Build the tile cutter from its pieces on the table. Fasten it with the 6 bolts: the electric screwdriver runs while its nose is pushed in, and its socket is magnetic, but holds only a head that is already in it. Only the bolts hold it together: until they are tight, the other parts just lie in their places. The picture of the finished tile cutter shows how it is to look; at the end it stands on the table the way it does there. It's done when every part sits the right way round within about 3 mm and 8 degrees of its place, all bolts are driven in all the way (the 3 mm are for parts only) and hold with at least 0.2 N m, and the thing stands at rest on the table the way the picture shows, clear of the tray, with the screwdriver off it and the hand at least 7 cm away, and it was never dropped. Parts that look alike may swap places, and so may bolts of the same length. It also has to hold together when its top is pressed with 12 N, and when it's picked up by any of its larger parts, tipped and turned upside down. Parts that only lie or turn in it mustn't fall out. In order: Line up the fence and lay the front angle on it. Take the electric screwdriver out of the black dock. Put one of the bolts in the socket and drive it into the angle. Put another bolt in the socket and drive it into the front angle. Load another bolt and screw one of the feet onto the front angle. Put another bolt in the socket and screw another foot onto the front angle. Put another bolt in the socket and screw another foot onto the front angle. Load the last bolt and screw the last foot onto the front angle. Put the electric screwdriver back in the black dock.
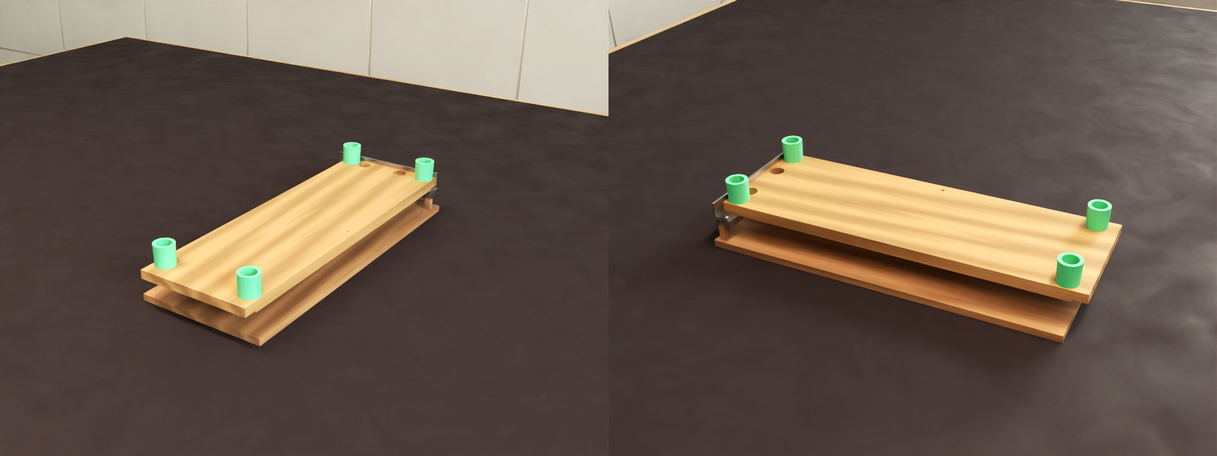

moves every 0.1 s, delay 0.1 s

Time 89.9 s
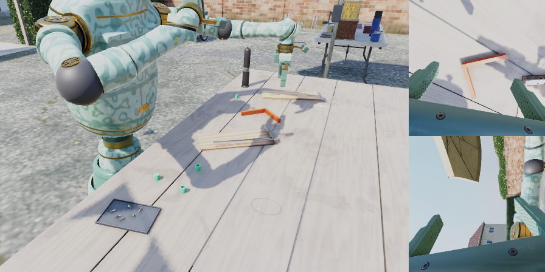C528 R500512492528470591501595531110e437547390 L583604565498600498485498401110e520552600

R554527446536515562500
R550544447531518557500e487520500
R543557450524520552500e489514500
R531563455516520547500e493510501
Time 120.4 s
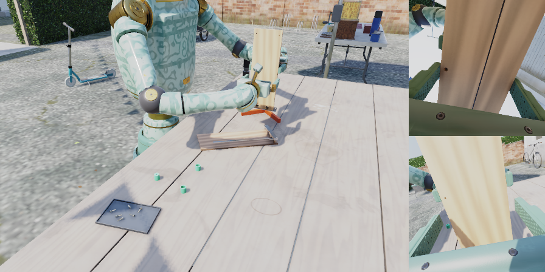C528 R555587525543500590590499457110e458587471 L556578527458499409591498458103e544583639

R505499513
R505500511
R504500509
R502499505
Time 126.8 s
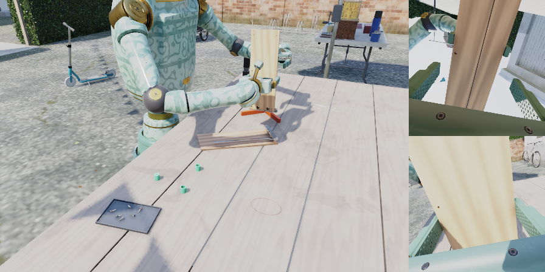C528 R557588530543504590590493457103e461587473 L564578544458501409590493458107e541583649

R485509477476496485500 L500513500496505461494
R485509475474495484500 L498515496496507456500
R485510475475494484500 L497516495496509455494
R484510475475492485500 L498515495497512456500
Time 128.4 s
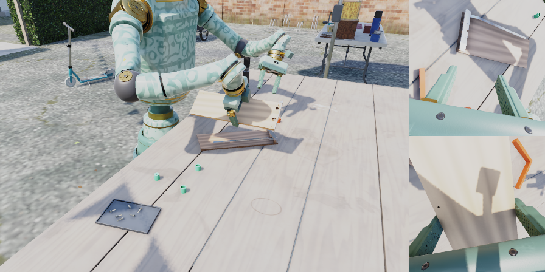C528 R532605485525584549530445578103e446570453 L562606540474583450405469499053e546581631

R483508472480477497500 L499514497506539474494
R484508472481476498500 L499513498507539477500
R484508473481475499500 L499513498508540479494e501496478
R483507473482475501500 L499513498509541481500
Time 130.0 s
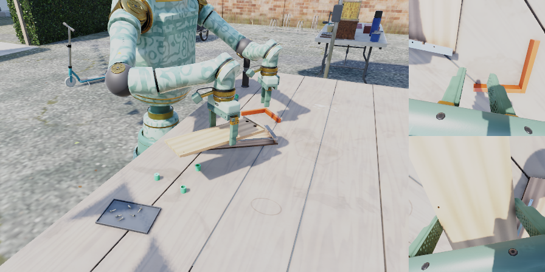C528 R515613457501600500447500585103e442564449 L563620539500600501487499599034e547575608

hold
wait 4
B500499500
B499494500
B497486500
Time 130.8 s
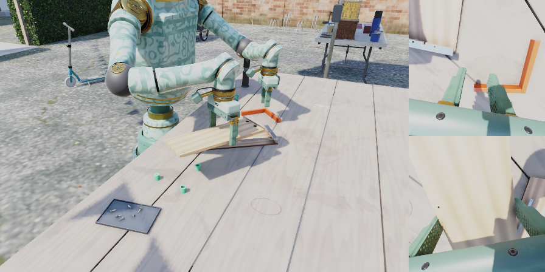C528 R515613457501600500447500585103e442564449 L563620538500600501487499599034e547575608

B496478500
B495470500
B494462501
B492457501
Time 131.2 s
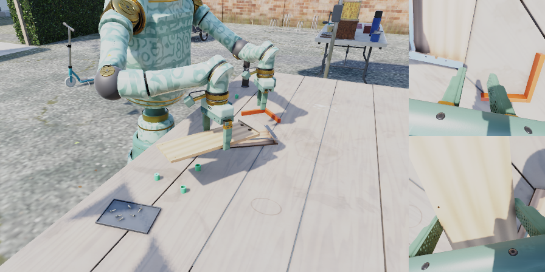C528 R508613448501600500447500585103e437564442 L556620530500600501487499599034e541575600

B491453500
B491451500
B492452500
B492453500
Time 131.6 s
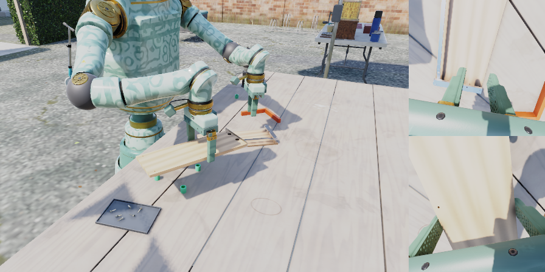C528 R496613432501600500447500585103e425564426 L544620513500600501487499599034e530575585

B492456501
B493462501
B494468500
B496475500
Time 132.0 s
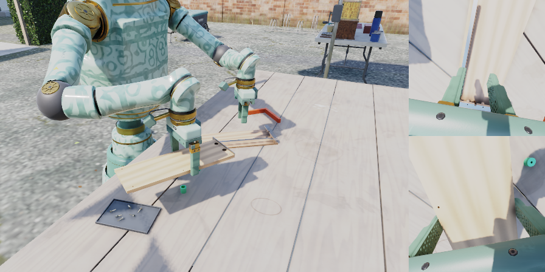C528 R487613419501600500447500585103e415564411 L535620500500600502487498599034e519575570

B498484500
hold
hold
hold
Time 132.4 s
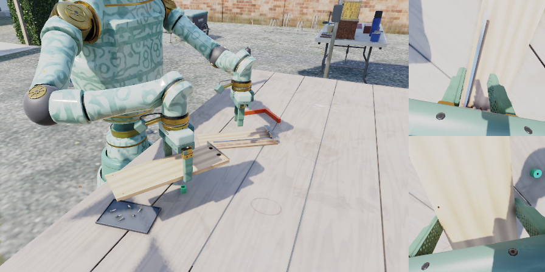C528 R483613413501600500447500585103e410564405 L531620494500600502487498599034e515575563

hold
hold
hold
hold
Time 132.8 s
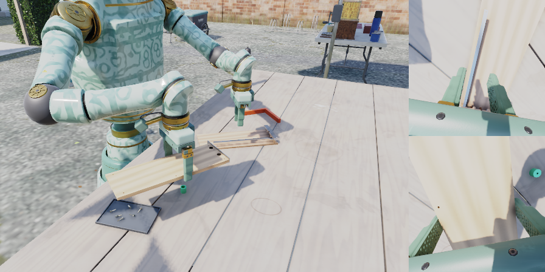C528 R483613413501600500447500585103e411564405 L531620494500600501487499599034e515575564

hold
hold
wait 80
L501502500
L502507500500500500503
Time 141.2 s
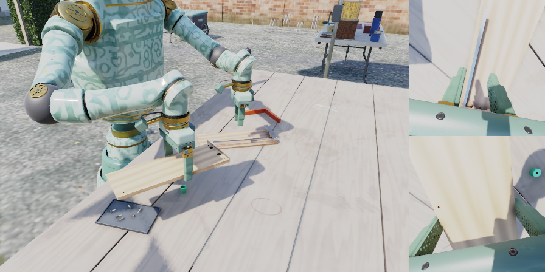C528 R483613413501600500447500585103e411564405 L531620494500600501487499599034e515575564

L504514500
L507519500500500499496
L508522500
L507524500
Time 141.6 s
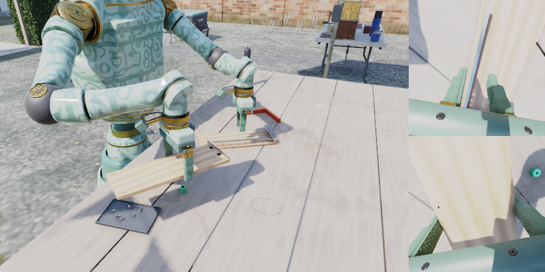C528 R483613413501600500447500585103e411564405 L534626494500600502487498599031e513577563

L506522500
L505519500
L502516500
L500513500499499500503
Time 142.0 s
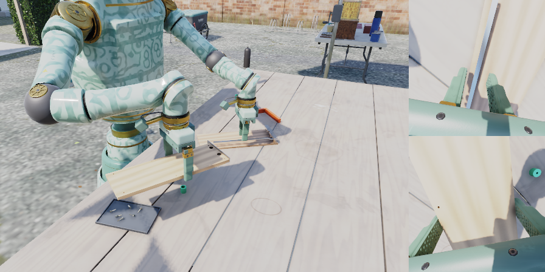C528 R483613413501600500447500585103e411564405 L536636494500600502487498599031e511579561

L500510500
L500509501500500499496
L499508500
L500505500500500500500
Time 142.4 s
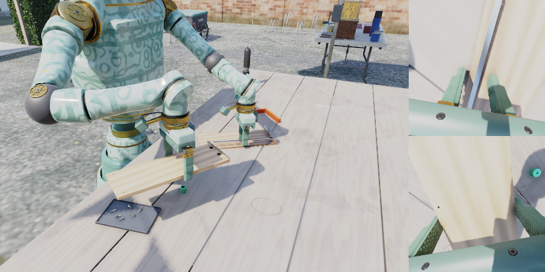C528 R483613413501600500447500585103e411564405 L536640494501600501486499599030e510581561

L500502501
L500500501
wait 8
L500500500500500500470
hold
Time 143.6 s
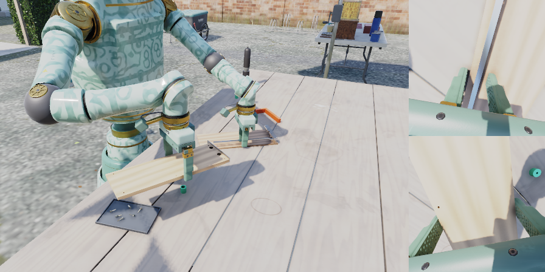C528 R483613413501600500447500585103e411564405 L536641494501600501486499599030e509581561

L499499500
hold
hold
hold
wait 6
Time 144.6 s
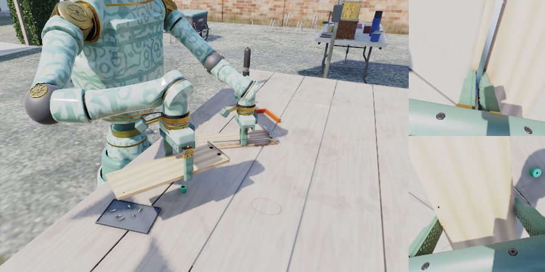C528 R483613413501600500447500585103e411564405 L536642494501600501486499599006e509581561

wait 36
L498499501500498500500
L495499501500496500500
L490499502500493500500
L485499502500489500500
L481499502500486500500
